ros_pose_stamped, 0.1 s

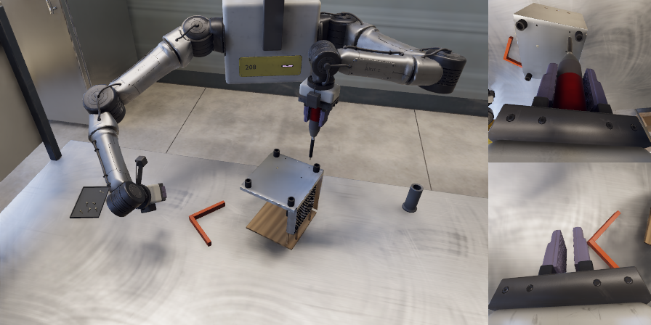R 418 -369 134, -72 34 -60, 15 93 34, 14. L 390 94 368, 1 -1 -100, 59 81 0, 34. Base. Camera 1281 -154 960, -77 4 -64, 6 100 -1
right_pose: {position: {x: 0.4184, y: -0.3689, z: 0.1335}, orientation: {x: 0.002, y: -0.894, z: -0.191, w: 0.404}}
right_gripper: {position: 0.0136}
left_pose: {position: {x: 0.3900, y: 0.0942, z: 0.3682}, orientation: {x: 0.308, y: 0.951, z: -0.002, w: 0.004}}
left_gripper: {position: 0.0337}
base: {forward: 0.0000, left: 0.0000, turn_left: 0.000}

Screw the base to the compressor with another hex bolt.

right_pose: {position: {x: 0.4017, y: -0.3939, z: 0.1259}, orientation: {x: 0.074, y: -0.909, z: -0.158, w: 0.379}}
left_pose: {position: {x: 0.3896, y: 0.0951, z: 0.3540}, orientation: {x: 0.308, y: 0.951, z: -0.002, w: 0.002}}
left_gripper: {position: 0.0000}
